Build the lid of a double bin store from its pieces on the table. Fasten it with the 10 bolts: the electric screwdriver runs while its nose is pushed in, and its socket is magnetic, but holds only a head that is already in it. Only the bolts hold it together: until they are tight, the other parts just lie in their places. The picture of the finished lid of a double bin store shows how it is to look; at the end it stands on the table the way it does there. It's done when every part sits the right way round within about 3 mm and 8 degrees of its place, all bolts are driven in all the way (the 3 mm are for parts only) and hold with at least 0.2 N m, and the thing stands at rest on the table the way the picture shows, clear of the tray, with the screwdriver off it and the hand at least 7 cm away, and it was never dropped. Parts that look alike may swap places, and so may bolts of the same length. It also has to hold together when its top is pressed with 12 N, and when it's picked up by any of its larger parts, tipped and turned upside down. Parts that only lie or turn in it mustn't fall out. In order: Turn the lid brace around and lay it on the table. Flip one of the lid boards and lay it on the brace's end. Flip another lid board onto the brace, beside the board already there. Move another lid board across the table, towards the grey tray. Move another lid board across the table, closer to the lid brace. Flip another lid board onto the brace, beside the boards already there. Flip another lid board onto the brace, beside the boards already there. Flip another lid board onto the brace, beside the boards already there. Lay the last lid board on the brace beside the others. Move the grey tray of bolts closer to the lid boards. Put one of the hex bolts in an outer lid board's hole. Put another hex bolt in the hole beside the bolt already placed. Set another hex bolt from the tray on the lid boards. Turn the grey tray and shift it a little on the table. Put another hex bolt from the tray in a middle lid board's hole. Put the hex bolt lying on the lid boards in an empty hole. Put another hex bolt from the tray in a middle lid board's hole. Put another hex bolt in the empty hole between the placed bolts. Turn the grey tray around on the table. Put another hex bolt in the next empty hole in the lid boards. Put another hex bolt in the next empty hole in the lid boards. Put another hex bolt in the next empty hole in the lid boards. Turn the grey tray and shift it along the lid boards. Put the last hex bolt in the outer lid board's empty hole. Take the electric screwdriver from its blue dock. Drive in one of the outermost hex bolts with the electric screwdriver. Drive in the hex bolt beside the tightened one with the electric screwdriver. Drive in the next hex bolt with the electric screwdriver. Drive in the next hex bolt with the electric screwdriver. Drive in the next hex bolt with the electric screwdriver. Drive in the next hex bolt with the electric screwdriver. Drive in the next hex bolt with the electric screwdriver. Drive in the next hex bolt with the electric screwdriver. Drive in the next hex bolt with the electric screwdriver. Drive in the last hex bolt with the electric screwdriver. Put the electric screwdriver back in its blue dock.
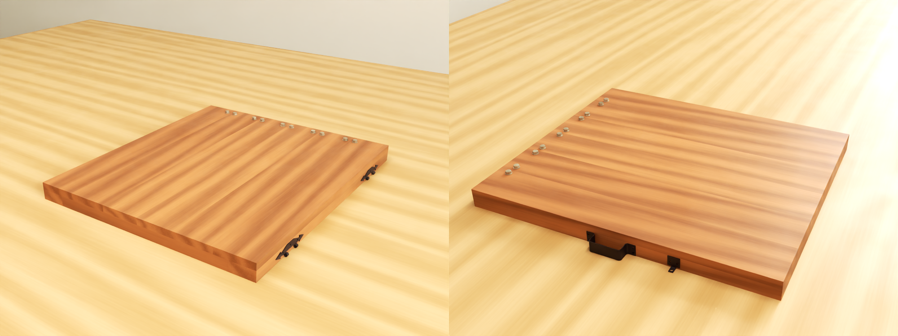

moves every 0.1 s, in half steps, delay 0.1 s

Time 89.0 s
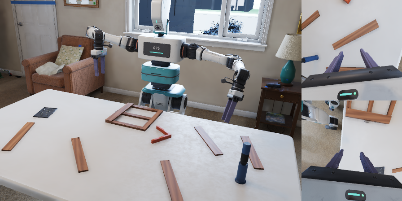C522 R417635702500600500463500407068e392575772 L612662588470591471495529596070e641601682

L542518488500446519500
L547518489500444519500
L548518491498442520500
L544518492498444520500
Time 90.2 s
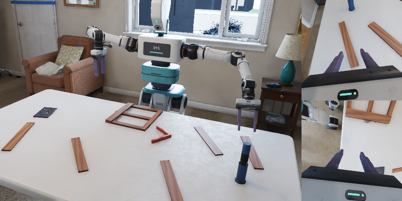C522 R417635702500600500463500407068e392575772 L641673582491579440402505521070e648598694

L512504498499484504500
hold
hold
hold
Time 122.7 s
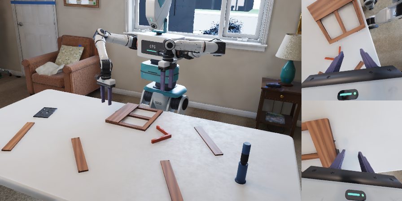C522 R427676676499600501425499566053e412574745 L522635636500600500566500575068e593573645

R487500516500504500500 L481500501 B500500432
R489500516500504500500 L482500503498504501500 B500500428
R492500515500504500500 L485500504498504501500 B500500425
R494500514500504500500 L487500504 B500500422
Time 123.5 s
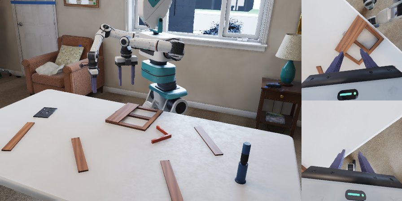C522 R398676738500600501468499595053e416573805 L461635656500600500594500533068e526572630

L499498502 B500500418
B500500419
R501500498 L501500498 B500500420
R501500496 L503500497 B500500422
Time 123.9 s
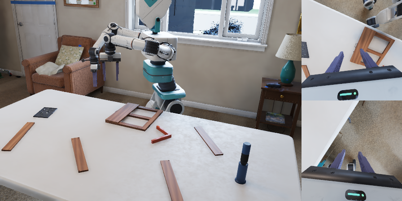C522 R396676772500600500494500600053e430573832 L435635677500600500600500507068e492572634

R500500494500498500500 L505500495 B500500425
R500500492 L505500493502498502500 B500500427
R497500490502498500500 L505500491 B500500431
R497500488502496500500 L507500490500498500500 B500500435
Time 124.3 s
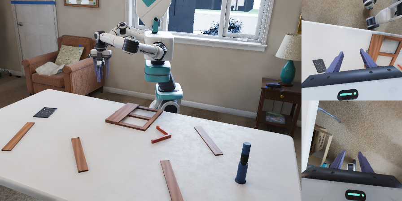C522 R400676797500600500513500599053e444573847 L420635696500600500599500488068e472572641

R496500484500496500500 L506500486500496500500 B500500440
R494500484500496500500 L508500486500496500500 B500500444
R493498482500496500500 L509500483500496500500 B500500449
R492500481500496500500 L508500481500496500500 B500500455
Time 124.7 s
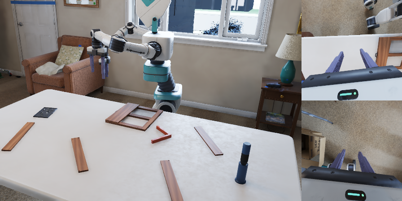C522 R408676820500600501531499595053e463574861 L410635717499600500595501470068e448573654

R491500479500496500500 L507500479500494500500 B500500461
R490500478500494500500 L508500478500494500500 B500500468
R487500478500494500500 L509500477500494500500 B500500474
R487500479500494500500 L506500476500494500500 B500500480
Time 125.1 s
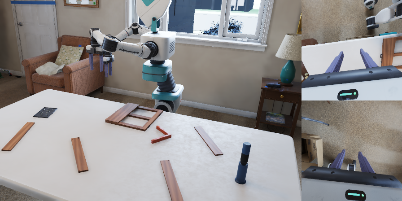C522 R413676828501600500538500593053e470575863 L407635725500600500593501463068e442574658

R488500476500494500500 L506500476500496500500 B500500487
R487500477500494500500 L508500475500496500500 B500500494
R487500477500494500500 L507500475500494500500
R490500480 L506500479500494500500
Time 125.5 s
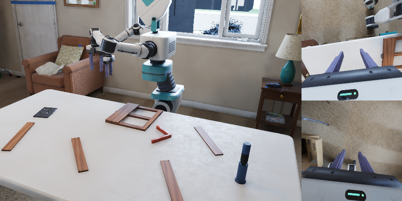C522 R413676828501600500537500593053e471577862 L407635725499600500593501463068e440576658

R492500488500498500500 L505500488
R496500493 L503500495
hold
R500500500
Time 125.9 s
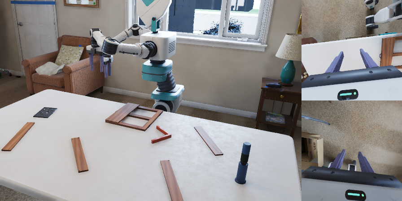C522 R411676825501600500535500594053e470578859 L408635722499600500594501465068e443577655

hold
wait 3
B501500500
B509500498
R501500504 L497500505 B523500494
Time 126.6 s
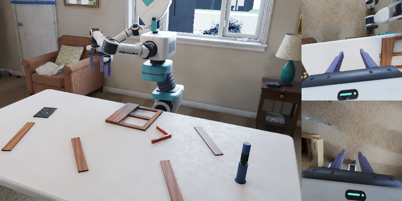C522 R411676825501600500535500594053e469578859 L408634722499600500594501465068e442577655

R501504510500502500500 L493502510500502500500 B538500491
R502504514499504498500 L491504513499504498500 B549499488
R505502509 L495502512 B554499487
R504500507 L499500509500502500500 B553499487
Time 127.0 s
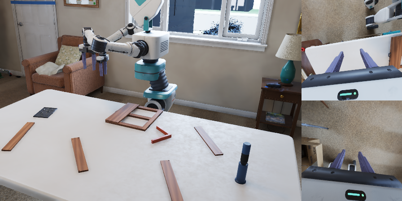C522 R397676837501600500540499592053e459577867 L389635734500600500592500461068e425577664

R503500501 B547500489
R499498496 L501498496 B536500491
R497498492 L503498490500498500500 B521500495
R499498490501498502500 L507498489
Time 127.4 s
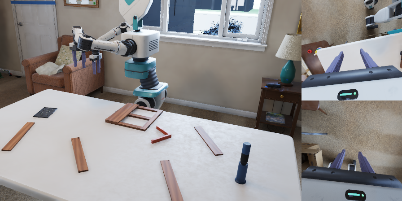C522 R381676848501600500543500590053e443577878 L370635745500600500591500458068e401577676

R498498488 L509498488501498502500
R497498491500498500500 L505498490501498502500
R497500497500498500500 L501500496500498500500
hold
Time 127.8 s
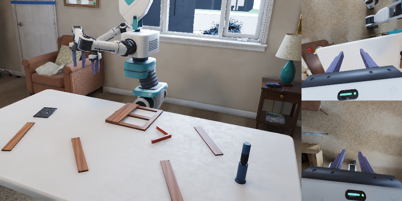C522 R380676846501600500541500591053e441578877 L371635743499600501591501459068e401577675

hold
hold
hold
hold
hold
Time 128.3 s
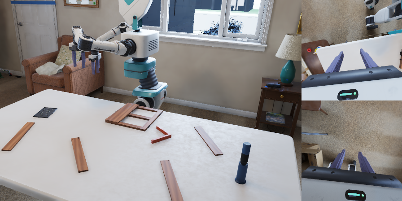C522 R380676846501600500541500591053e441578877 L371635743499600500591501459068e401577675

hold
E507499
E527498
E557495
E589492
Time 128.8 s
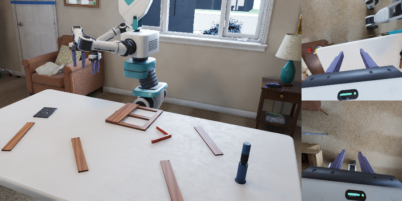C522 R380676846501600500541500591053e441578877 L371634743499600500591501459068e401577675

E617489
E637487
E646487
E644487
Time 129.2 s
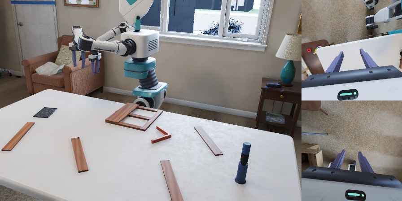C522 R380676846501600500541500591053e441578877 L371635743499600500591501459068e401577675

E632488
E609490
E578493
hold
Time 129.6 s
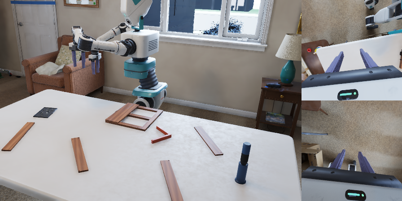C522 R380676846501600500541500591053e441578877 L371635743499600500591501459068e401577675

hold
hold
hold
hold
hold
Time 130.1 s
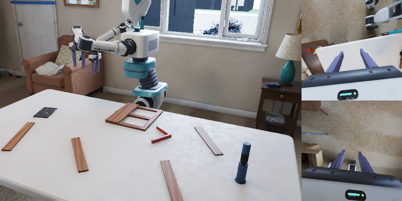C522 R380676846501600500541500591053e441578877 L371635743499600500591501459068e401577675

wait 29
L500500497500498500505
L504502486500490500500
L510504471500478500500
L517508451500464500500
L524512434500452500497
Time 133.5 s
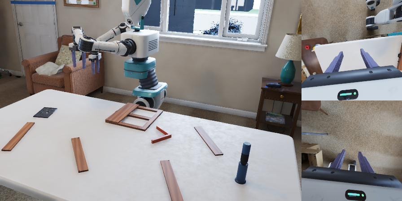C522 R380676846501600500541500591053e441578877 L372635740499600500595501467073e403579672

L528516423500442500500
L530516419500438500500
L529514418499438498500
L527514419499438498500
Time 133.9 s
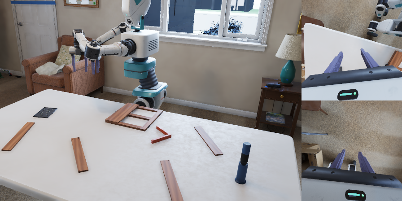C522 R380676846501600500541500591053e441578877 L378638724499600501600501509073e416588661

L530514422499442498500
L531514421499444498500
L530514419499442498500
L527516419499440498500
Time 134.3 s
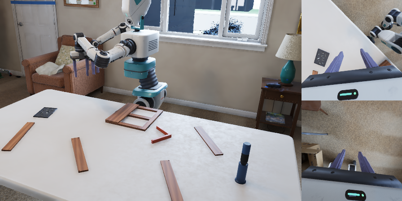C522 R380676846501600500541500591053e441578877 L385641706499600501585500553070e433598653

L526516420497440500500e578512486
L527514422497442500500e584490486
L533514420500442500500e588478491
L533514417500440500500e592470496
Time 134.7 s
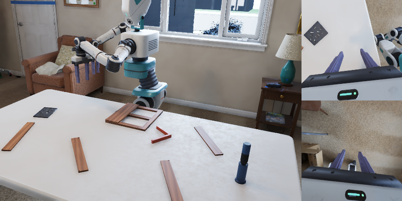C522 R380676846501600500541500591053e441577877 L391645688500600500552500585070e451602650

L529514418498438501500e582458503
L520516420498440504500
L512522416498442510500
L507528413498446514500
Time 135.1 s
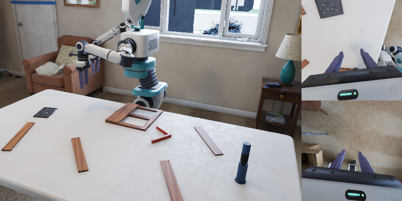C522 R380676846501600500541500591053e441577877 L397649668498600500502500600070e473595651

L506528408496446521500
L503526405493444523500
L502528403490442523500
L501530402488444523500e538522515
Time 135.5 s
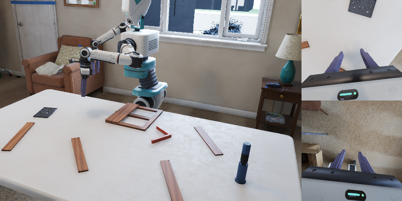C522 R380676846501600500541500591053e441577877 L398655647484598493460500592070e485598654

L503526402485446520500
L506522403484446518500e519520511
L509524400481446518500
L511528399479444515500e500520503
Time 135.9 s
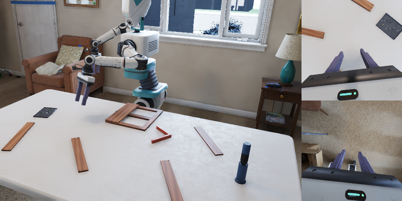C522 R380675846500600500541500591053e441578877 L399660628477594477429500571070e489601656

L511528402479446512500
L512526406478448510500
L513524405476446509500e463522489
L515522401475444504500
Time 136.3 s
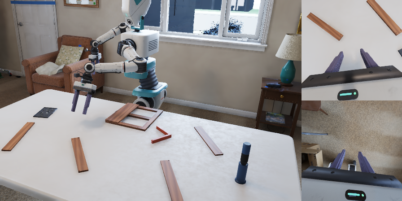C522 R380676846501600500541500591053e441578877 L402666606483587454407500536070e487605656

L515524401474442503500
L515522403474442500500e417516483
L512520410475448497500
L511520424478454495500e401486485
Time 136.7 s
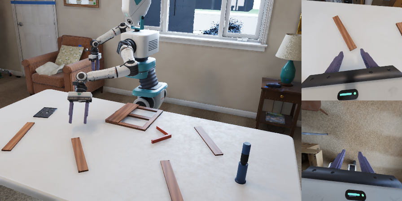C522 R380676846501600500541500591053e441577877 L406672584505577436400500492070e473609652

L509514444483464495500
L504504463489476499500e438484496
L500500484494490499500
hold
